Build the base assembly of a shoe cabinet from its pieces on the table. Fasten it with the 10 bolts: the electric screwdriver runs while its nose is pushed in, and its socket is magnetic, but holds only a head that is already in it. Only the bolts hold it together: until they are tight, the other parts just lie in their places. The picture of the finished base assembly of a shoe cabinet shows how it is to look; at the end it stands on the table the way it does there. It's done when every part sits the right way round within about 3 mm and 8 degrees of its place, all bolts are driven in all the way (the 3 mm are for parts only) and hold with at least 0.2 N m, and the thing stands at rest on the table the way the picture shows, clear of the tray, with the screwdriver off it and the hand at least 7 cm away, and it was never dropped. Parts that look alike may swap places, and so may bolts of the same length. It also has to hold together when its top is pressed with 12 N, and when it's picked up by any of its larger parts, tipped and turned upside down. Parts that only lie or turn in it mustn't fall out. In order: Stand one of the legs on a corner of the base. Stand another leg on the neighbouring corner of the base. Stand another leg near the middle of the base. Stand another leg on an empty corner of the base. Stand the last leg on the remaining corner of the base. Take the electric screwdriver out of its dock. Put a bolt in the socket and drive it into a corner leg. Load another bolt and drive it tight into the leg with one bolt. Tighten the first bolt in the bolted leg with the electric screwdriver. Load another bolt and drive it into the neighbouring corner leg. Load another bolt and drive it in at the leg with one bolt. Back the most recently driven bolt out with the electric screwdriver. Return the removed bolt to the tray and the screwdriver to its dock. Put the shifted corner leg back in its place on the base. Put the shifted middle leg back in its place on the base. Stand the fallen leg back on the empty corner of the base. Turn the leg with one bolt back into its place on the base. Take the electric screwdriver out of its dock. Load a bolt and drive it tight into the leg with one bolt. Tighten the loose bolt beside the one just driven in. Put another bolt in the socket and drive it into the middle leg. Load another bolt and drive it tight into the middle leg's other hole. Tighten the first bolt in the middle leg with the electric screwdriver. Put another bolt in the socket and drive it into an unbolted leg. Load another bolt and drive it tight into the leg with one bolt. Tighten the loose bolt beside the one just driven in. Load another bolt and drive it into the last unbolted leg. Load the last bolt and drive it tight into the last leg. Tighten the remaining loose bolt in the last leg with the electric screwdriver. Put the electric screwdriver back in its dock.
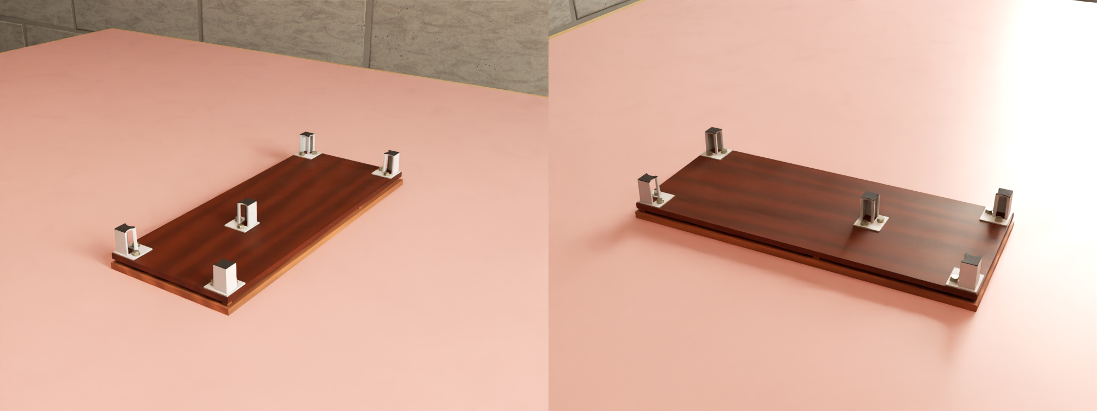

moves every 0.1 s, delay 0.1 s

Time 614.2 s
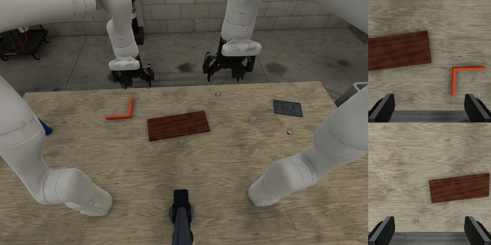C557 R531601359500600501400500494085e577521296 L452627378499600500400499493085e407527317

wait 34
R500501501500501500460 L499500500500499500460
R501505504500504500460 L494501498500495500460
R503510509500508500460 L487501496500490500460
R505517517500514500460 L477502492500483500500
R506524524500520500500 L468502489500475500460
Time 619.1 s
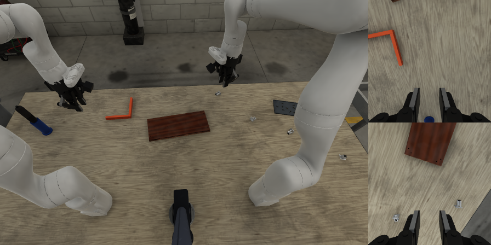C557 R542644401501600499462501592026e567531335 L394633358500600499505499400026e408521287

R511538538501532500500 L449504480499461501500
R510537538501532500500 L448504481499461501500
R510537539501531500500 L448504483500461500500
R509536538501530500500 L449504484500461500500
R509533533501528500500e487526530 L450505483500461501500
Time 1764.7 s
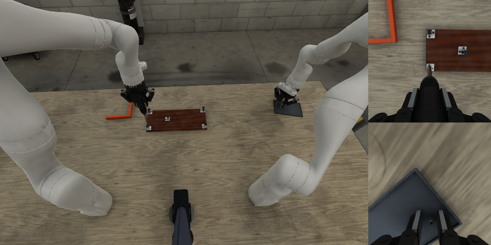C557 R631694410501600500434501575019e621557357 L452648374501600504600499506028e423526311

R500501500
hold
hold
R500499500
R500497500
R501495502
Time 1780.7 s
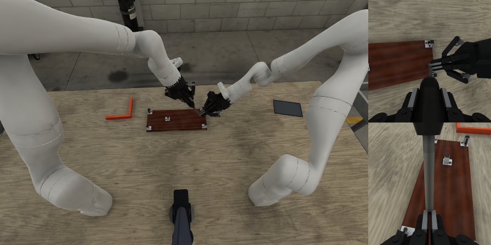C557 R520680383426565483477500597002e618566367 L502646379542590513591458496028e429529318

hold
L500500501
hold
hold
hold
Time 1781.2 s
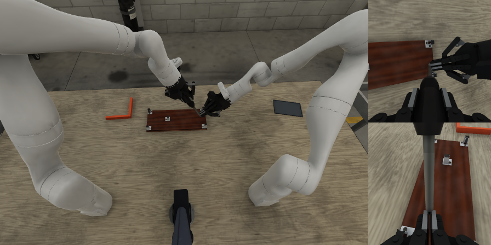C557 R520680383426565483477500597002e618566367 L502646379542590513591458497028e429529318

hold
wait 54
R500499500500500501514
R500500500500500501507
hold
hold
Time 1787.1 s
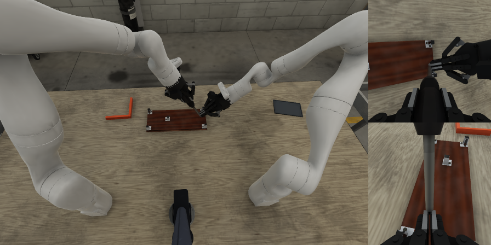C557 R520680383426565483477499597002e618566367 L502646379542590513591458497028e429529318

L500500500
hold
hold
R502500501 L500497500
R504499501 L499495500
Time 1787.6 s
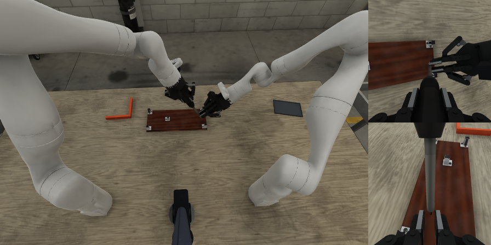C557 R520680383426564483477500597013e618566367 L502646379541590514591459497028e429529318

R505497501500499499500 L494493499499499500500
R503496501500497499500 L487492498499499502500
R495497498500492498500 L477492496498499505500
R485499495501486497500 L468493493497499508500
R471500493501480498500 L458496492497498511500
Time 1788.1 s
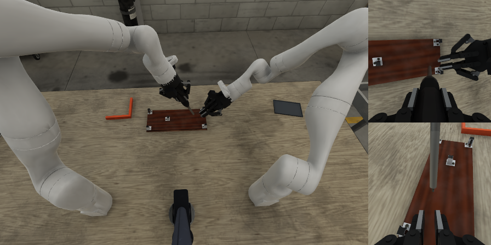C557 R519678382430567475466500594013e612564368 L492642377535593512594465500028e426527313

R460503490500476499500 L450499490496498513500
R453505487498473500500 L447501489496498514500
R451505487498473501500 L446502490496498515500
R457509489498477502500 L451504491496498514500
R465513491497481503500 L459507492497498512500
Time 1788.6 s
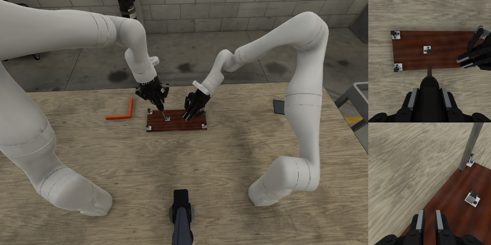C557 R496680377447565446428500570013e585576383 L466643372511599507599488505028e424525307

R477517495497487503500e467532517 L470509494498498509500
R486518497498493502500 L480511496498499506500
R493517499 L490510498499500504500
R497514500 L496508499
R499509500501500500500 L500504500
